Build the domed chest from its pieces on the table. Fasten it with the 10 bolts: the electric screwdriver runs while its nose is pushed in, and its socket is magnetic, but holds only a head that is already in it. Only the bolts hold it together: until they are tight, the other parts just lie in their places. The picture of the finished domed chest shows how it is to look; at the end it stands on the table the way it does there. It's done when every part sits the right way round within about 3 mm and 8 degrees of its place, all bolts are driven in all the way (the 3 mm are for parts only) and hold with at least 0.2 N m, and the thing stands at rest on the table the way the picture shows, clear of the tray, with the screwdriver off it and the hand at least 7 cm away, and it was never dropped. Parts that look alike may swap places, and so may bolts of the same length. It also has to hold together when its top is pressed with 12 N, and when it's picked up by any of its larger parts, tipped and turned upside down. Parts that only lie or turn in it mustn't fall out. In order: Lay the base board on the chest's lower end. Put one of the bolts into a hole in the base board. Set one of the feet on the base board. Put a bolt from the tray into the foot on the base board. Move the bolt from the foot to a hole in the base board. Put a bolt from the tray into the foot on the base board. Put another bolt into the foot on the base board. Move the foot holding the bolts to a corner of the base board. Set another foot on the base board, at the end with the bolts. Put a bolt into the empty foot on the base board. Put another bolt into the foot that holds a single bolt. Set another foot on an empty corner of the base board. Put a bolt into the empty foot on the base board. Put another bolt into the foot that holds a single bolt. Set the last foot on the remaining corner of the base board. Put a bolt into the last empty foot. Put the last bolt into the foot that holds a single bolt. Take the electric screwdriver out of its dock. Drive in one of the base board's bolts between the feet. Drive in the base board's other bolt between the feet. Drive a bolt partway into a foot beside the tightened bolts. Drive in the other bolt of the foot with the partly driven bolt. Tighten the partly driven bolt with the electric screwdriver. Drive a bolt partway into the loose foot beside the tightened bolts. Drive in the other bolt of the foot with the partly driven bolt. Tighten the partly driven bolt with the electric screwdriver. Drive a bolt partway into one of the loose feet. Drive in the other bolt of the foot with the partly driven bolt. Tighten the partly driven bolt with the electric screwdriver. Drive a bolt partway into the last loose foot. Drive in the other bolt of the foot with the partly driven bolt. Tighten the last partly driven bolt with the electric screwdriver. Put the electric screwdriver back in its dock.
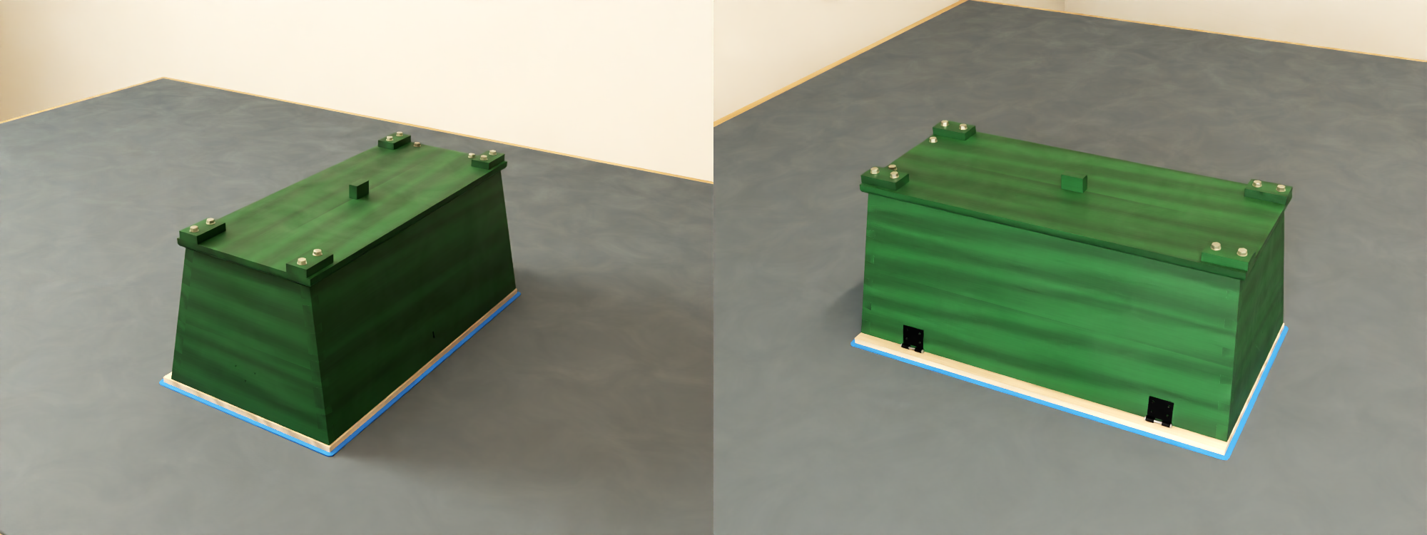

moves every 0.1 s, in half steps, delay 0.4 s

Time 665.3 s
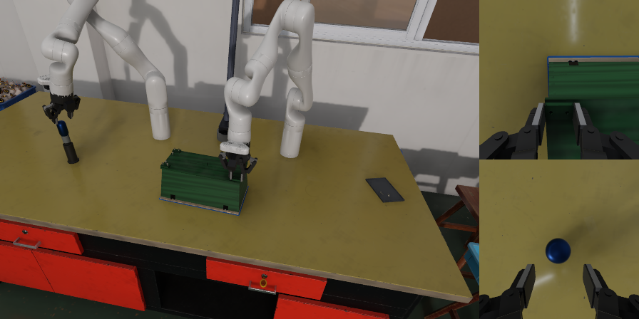C535 R327646518464590523554500584054e352541571 L505664456499600501402499521031e545539507

hold
hold
hold
hold
hold
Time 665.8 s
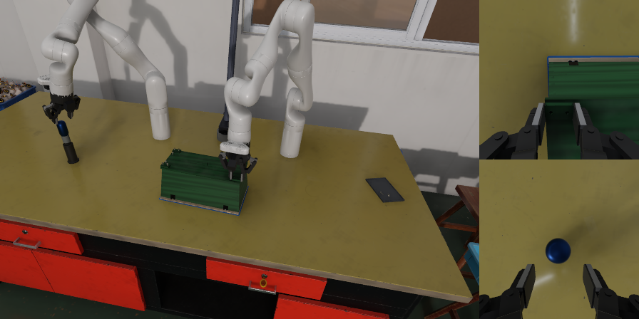C535 R327646518464590523554500584054e352541571 L505664456499600501402499521031e545539507

hold
hold
hold
hold
hold
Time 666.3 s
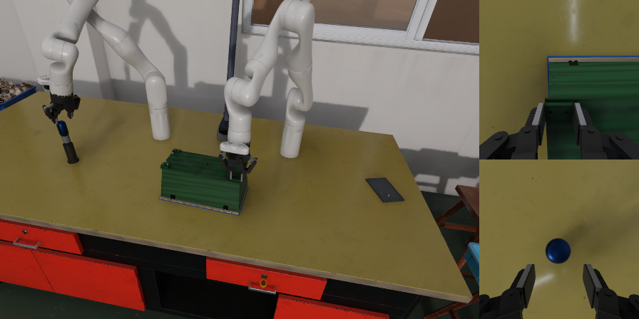C535 R327646518464590523554500584054e352541571 L505664456499600501402499521031e545539507

hold
hold
hold
hold
hold
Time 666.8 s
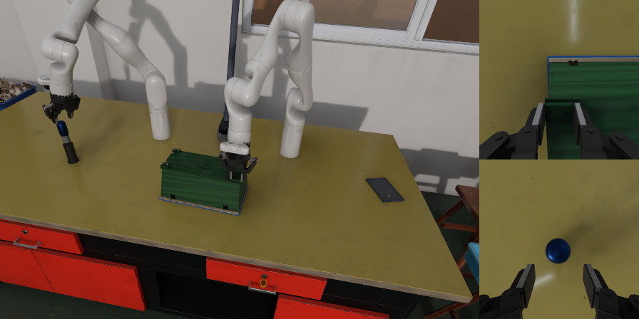C535 R327646518464590523554500584054e352541571 L505664456499600501402499521031e545539507

hold
hold
hold
hold
hold
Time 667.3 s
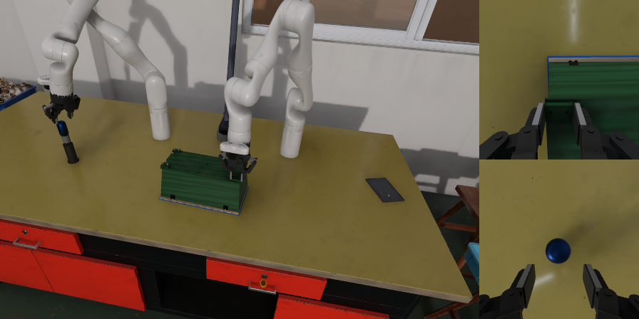C535 R327646518464590523554500584054e352541571 L505664456499600501402499521031e545539507

hold
hold
hold
hold
hold
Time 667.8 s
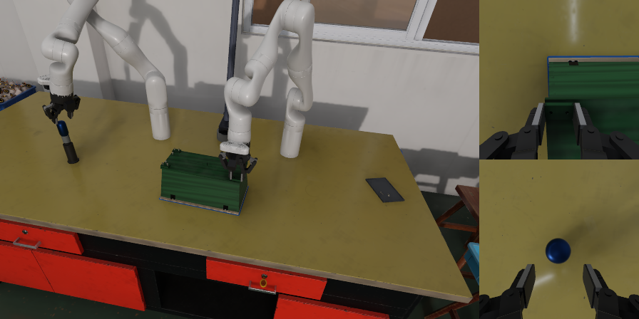C535 R327646518464590523554500584054e352541571 L505664456499600501402499521031e545539507

hold
hold
hold
hold
hold
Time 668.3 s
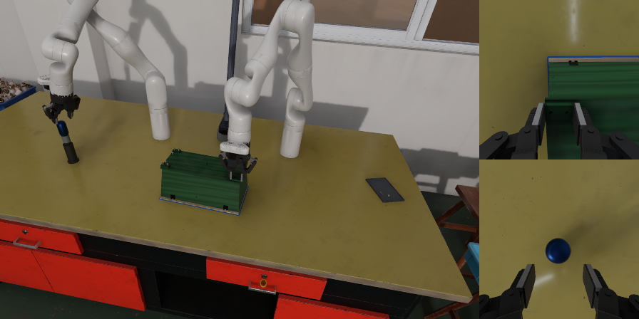C535 R327646518464590523554500584054e352541571 L505664456499600501402499521031e545539507

hold
hold
hold
hold
hold
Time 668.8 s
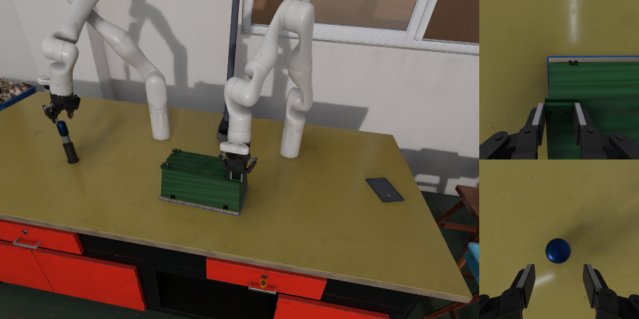C535 R327646518464590523554500584054e352541571 L505664456499600501402499521031e545539507

hold
hold
hold
hold
hold
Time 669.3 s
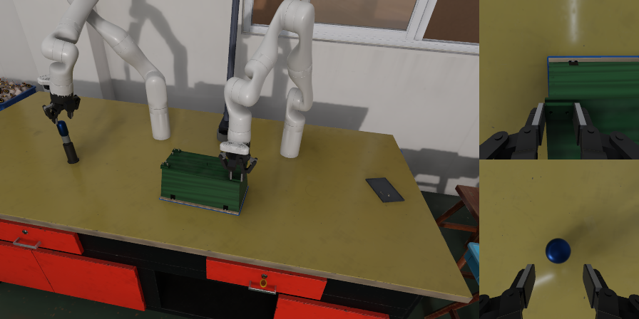C535 R327646518464590523554500584054e352541571 L505664456499600501402499521031e545539507

hold
hold
hold
hold
hold
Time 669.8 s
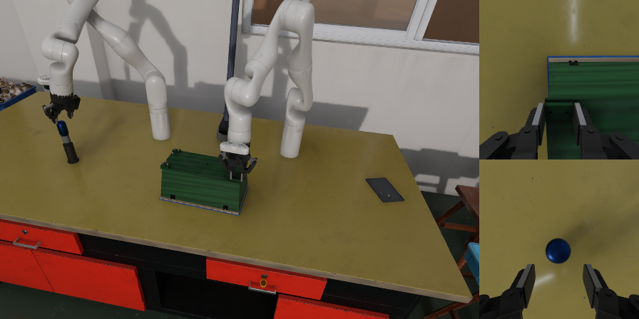C535 R327646518464590523554500584054e352541571 L505664456499600501402499521031e545539507

hold
hold
hold
hold
hold
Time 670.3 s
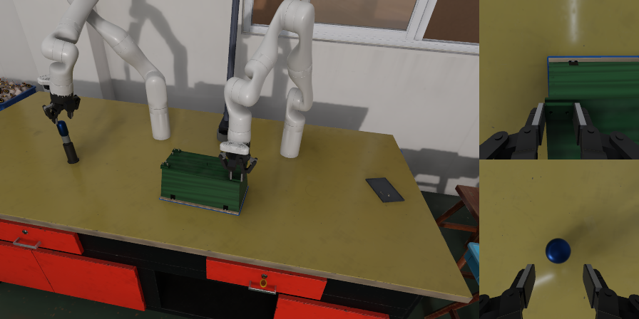C535 R327646518464590523554500584054e352541571 L505664456499600501402499521031e545539507

hold
hold
hold
hold
hold
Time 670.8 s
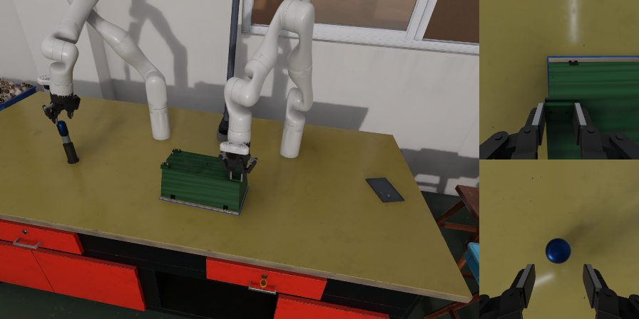C535 R327646518464590523554500584054e352541571 L505664456499600501402499521031e545539507

hold
hold
hold
hold
hold
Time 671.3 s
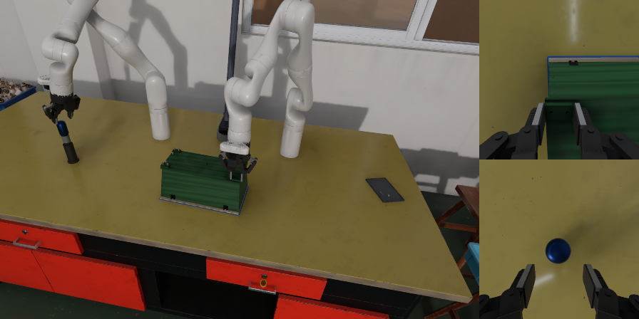C535 R327646518464590523554500584054e352541571 L505664456499600501402499521031e545539507

hold
hold
hold
hold
hold
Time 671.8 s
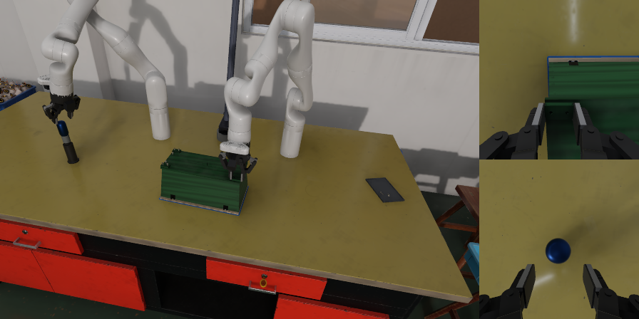C535 R327646518464590523554500584054e352541571 L505664456499600501402499521031e545539507

L500504500
L500502500
L500502500500500500514
L500502500500500500508
hold
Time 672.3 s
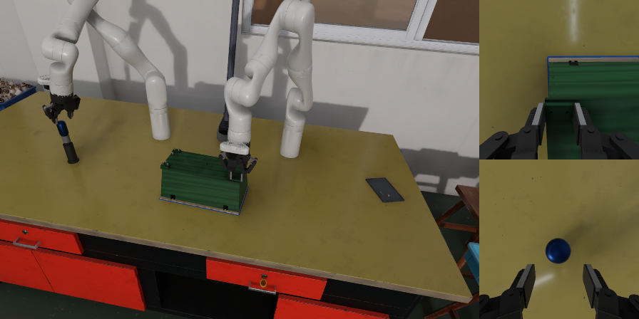C535 R327646518464590523554500584054e352541571 L505664456499600501402499521031e545539507

hold
hold
hold
L500492500
L502476501
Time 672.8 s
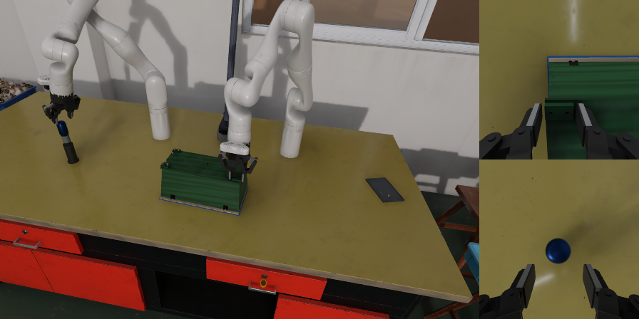C535 R327646518464590523554500584054e352541571 L505664456499600501402499521039e545539507

L518466503
L554470505
L586486509500498500500
L603496511500496500500
L608504515500496500474
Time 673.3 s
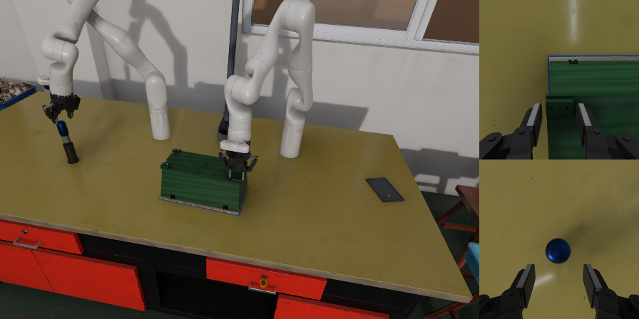C535 R327646518464590523554500584054e352541571 L506660457499600501402499522039e547538509

L609508516
L607512517500498500500
L608516515500496500500
L609520516
L611520517500496500500
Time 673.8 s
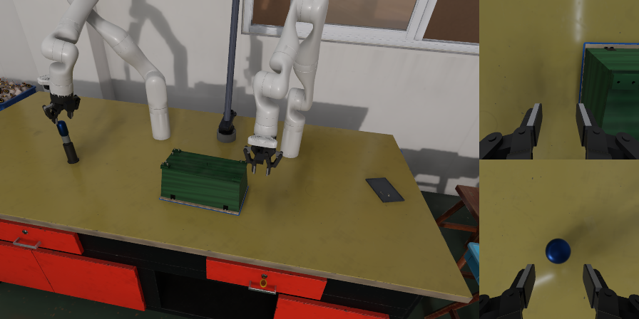C535 R327646518464590523554500584054e352541571 L529659459499600501402499519031e557533516

L611520517
L610518514500496500500
L606518513
L606520513498496499500
L606522515
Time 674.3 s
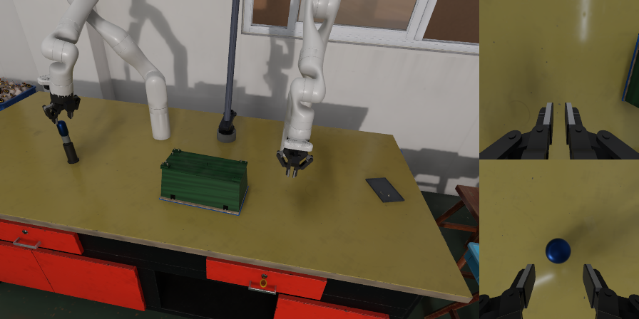C535 R327646518464590523554500584054e352541571 L561664464499600500401499517013e570530521

L608524515500496500500
L608522514
L609522516500496500500
L608524515
L606524515
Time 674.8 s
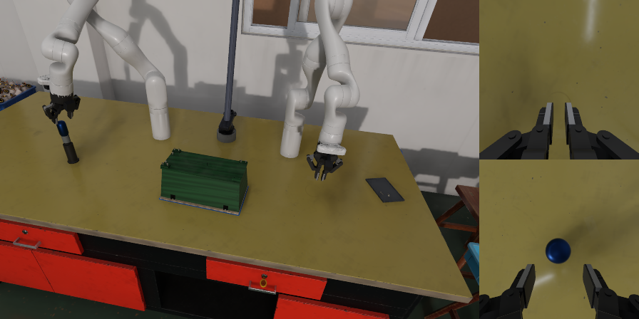C535 R327646518464590523554500584054e352541571 L586669467499600500401499514013e577530521

L604526514499496497500
L608526515
L608530515500496500500
L608528515
L604528514500498500500
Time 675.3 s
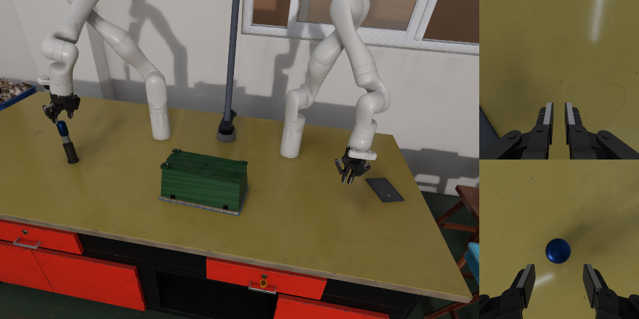C535 R327646518464590523554500584054e352541571 L614675471499600500401499512013e590533517

L606528515498496499500
L604530514
L601530517
L585530513500498500500
L560530510
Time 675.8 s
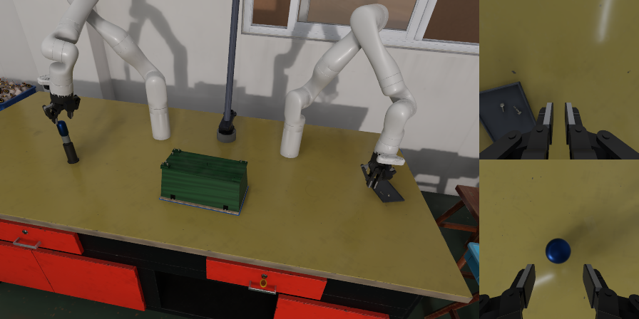C535 R327646518464590523554500584054e352541571 L642683475499600500400499509013e606540514

L531530503499498497500
L513526501
L504522500
L502514501500500500500
L501508498
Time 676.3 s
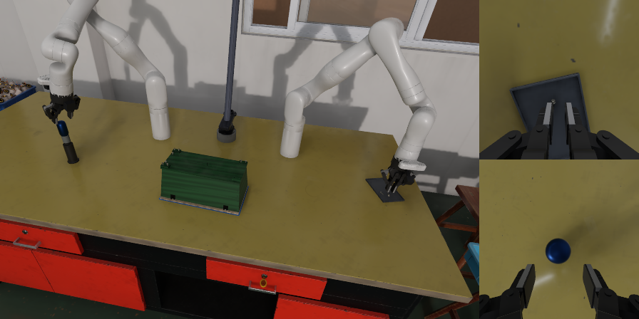C535 R327646518464590523554500584054e352541571 L663691479499600499400499507013e623549512

hold
hold
hold
hold
hold
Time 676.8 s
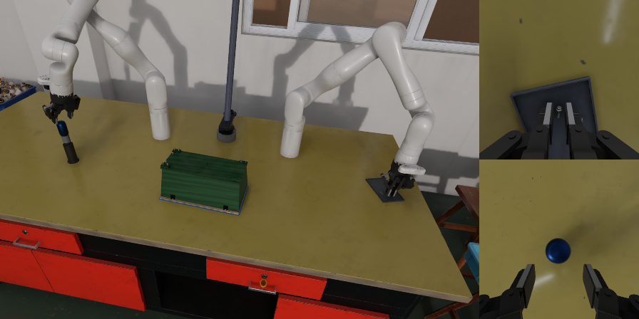C535 R327646518464590523554500584054e352541571 L664695479499600499400499506013e626552511

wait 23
L499502502
L499504502
L499508502
L500508500
L498510499
L500508500500502500500
L500510500
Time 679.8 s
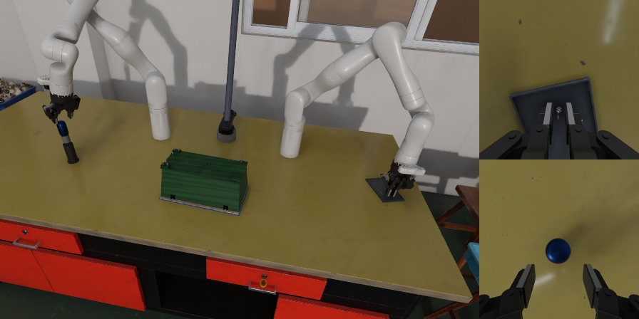C535 R327646518464590523554500584054e352541571 L664695479500600499400500507013e626552511

hold
L501504498
L501502498500500500494
L501502498500500500494
L500502500500500500494
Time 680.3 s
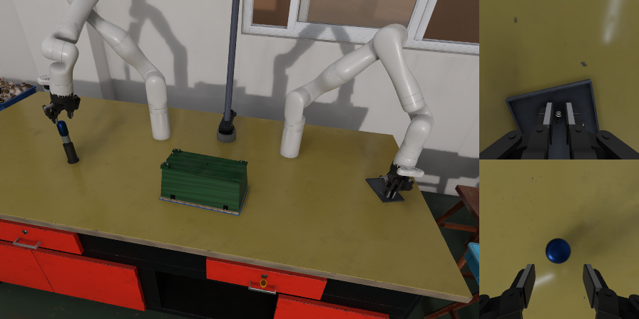C535 R327646518464590523554500584054e352541571 L664698479499600499400500507013e627554510

hold
hold
hold
hold
L500502500
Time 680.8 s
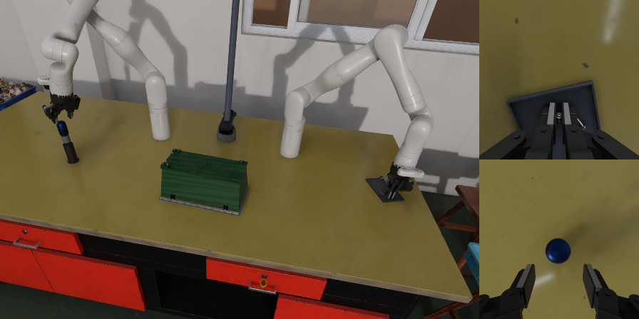C535 R327646518464590523554500584054e352541571 L664698478500600499400500507006e627554510

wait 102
L500500500
L496484499
L490466498499502502500
L465452491500510506500
L435456490501518513500
L408462488499524519500
L401466490498526521500
L395466488498528523500
L392466485497528525500
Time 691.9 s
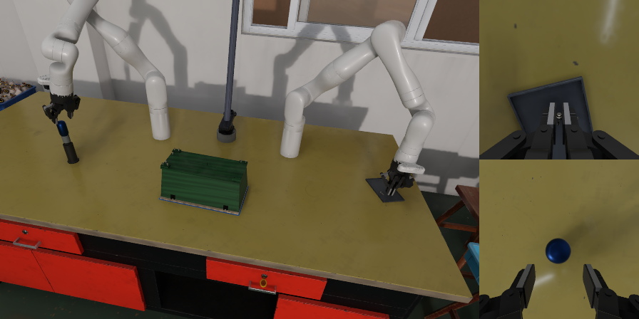C535 R327646518464590523554500584054e352541571 L659691478496600499401496512006e623549513

L394466485495528524500
L395468483495528524500
L394468485493528525500
L393470489493526525500
L395470490491526524500
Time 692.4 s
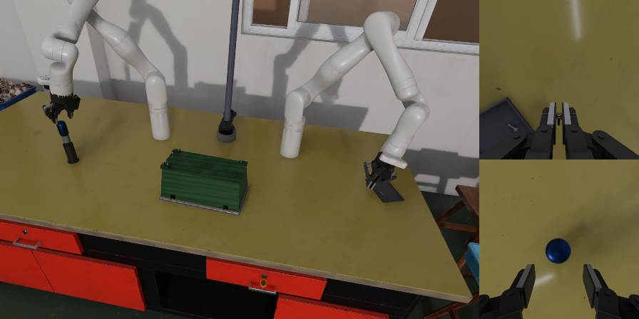C535 R327646518464590523554500584054e352541571 L632682474477597500409479536006e619544518

L394470487491526524500
L394472487488524525500
L392472485488524525500
L393472483486524525500
L391472482486524525500
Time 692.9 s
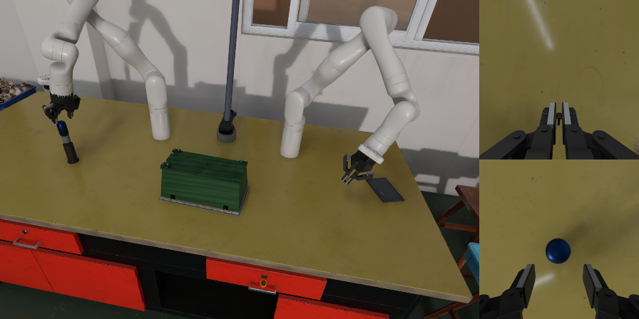C535 R327646518464590523554500584054e352541571 L607674471460592502424466556006e617542520

L393472483484522526500
L394476485484522526500
L394478487484522526500
L391476488482520525500
L392476486480520524500
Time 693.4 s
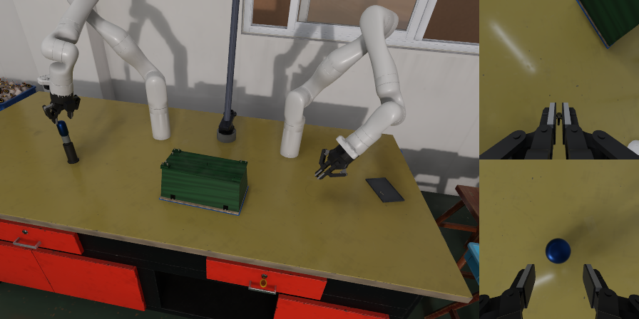C535 R327646518464590523554500584054e352541571 L575666467441581503450460577006e618543519

L392476485479518526500
L392478485479518526500
L391480484477516526500
L389482483477516526500
L392484485477514526500
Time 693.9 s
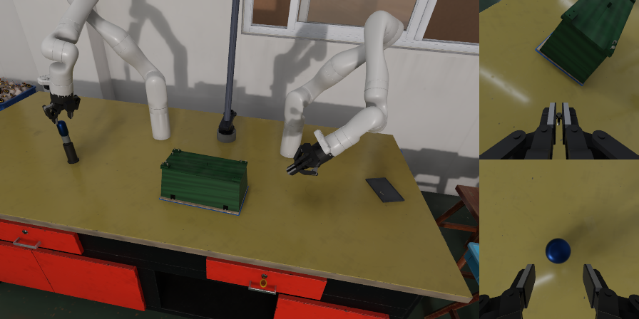C535 R327646518464590523554500584054e352541571 L550659464427568504472464589006e621547514

L395484483477514526500
L402486482476512523500
L422496485482508519500
L446508490489504513500
L471518493493500506500
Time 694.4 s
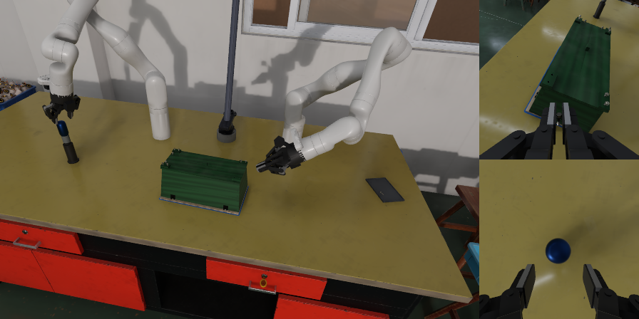C535 R327646518464590524554500584054e352541571 L521654460415552506493479597006e627559502

L484520498497500503500
L496516500
L498512499
hold
hold
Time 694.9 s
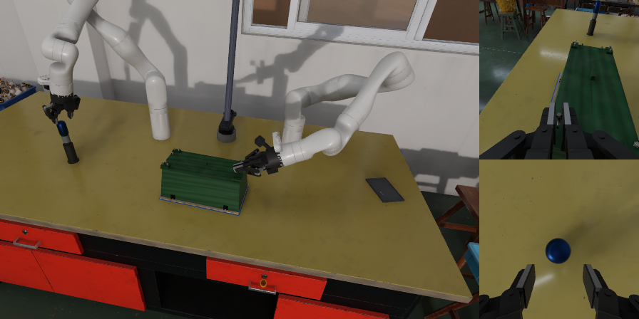C535 R327646518464590523554500584054e352541571 L503653457409540506503492600006e629574489

L500500500
hold
hold
hold
hold
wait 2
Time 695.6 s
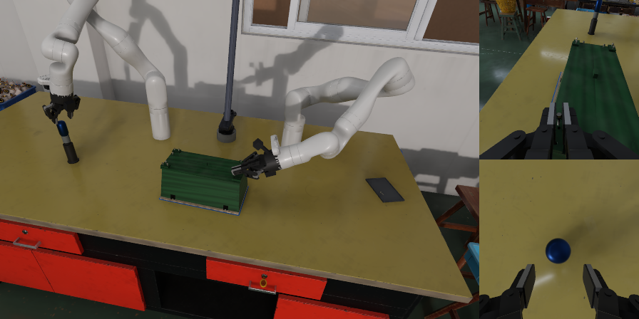C535 R327646518464590523554500584054e352541571 L502656457408540506503492600006e630577487

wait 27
L502504501
L501508503
L503510503
L502508501
L501506498
L500506500
L500506500
hold
L498502499
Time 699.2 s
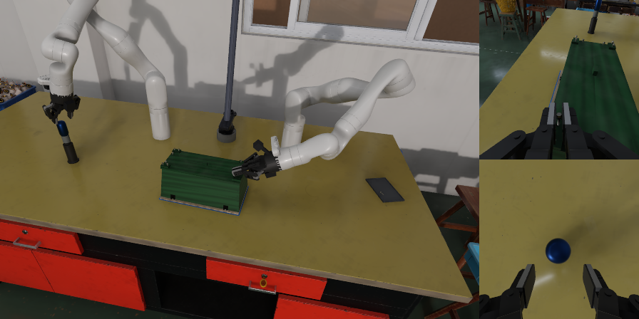C535 R327646518464590523554500584054e352541571 L503657458408540506503492600006e631578486

L498502499
L496502500
L496504500499500502500
L499504502499500508500
L504504500500500517500
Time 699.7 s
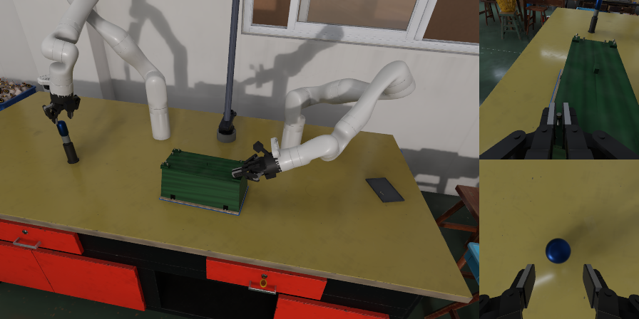C535 R327646518464590523554500584054e352541571 L503659458408540506503492600006e631579486

L507504498501500520500
L504504500501500520500
L503502499500500517500
L503504499501500513500
L500504500501500509500
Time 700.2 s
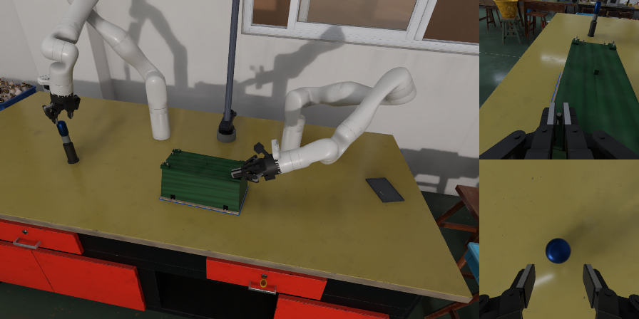C535 R327646518464590523554500584054e352541571 L503659458406534506503493600006e635586485

L500504500502500507500
hold
hold
hold
hold
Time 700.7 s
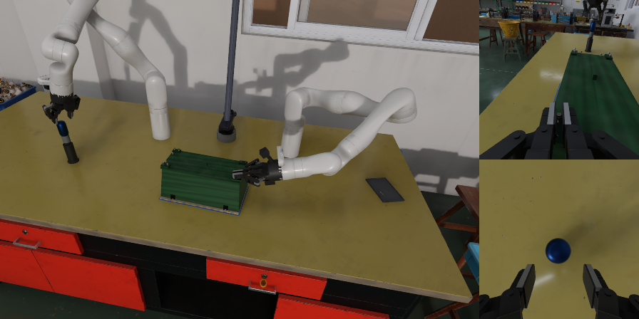C535 R327646518464590523554500584054e352541571 L504660458403522506504493600006e642602484

hold
hold
hold
hold
hold
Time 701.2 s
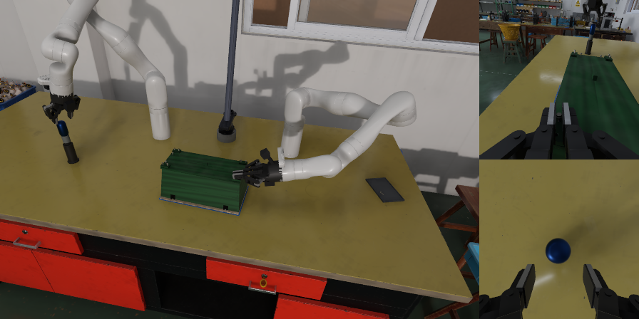C535 R327646518464590523554500584054e352541571 L504661457402520506504492600006e642604484

hold
hold
hold
hold
hold
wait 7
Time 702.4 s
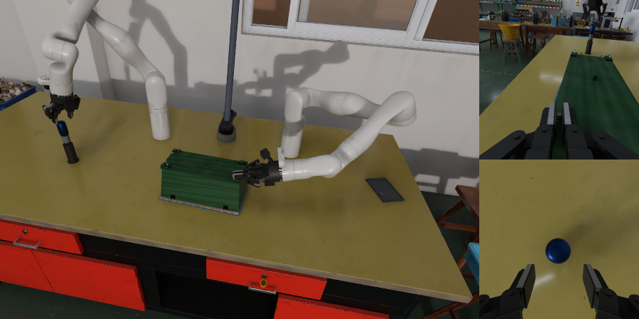C535 R327646518464590523554500584054e352541571 L504661457402520506504492600006e642603484

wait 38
L500500500500500500505
hold
hold
hold
hold
hold
L502498501
